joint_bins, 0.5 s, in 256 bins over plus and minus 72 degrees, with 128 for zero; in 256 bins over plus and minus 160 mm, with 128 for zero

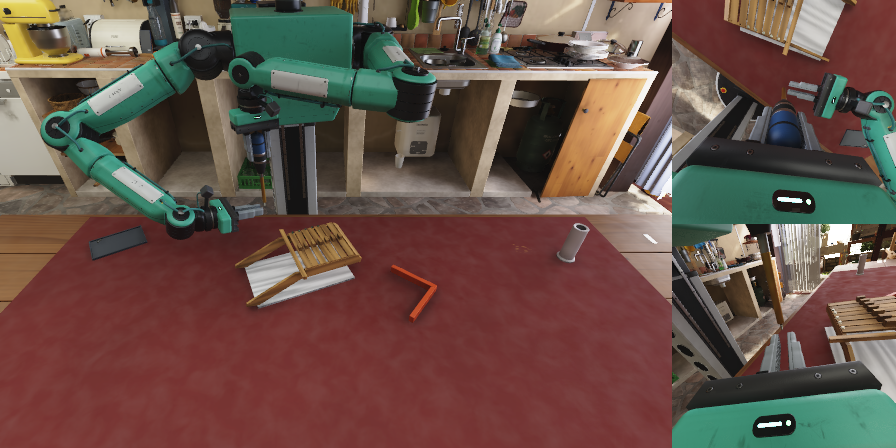R joints 28 66 -73 112 -32 55 -116, 318 -167 118, -29 94 -16, 96 29 0, 12. L joints 87 -5 -86 114 -92 95 136, 311 -142 287, 0 -1 -100, 29 -96 1, 36. Torso joints 685. Base. Camera 1194 -165 700, -77 21 -60, 25 97 1

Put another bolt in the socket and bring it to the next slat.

146 120 119 132 108 112 158 66 128 141 130 136 130 129 124 0 130 128 128 128
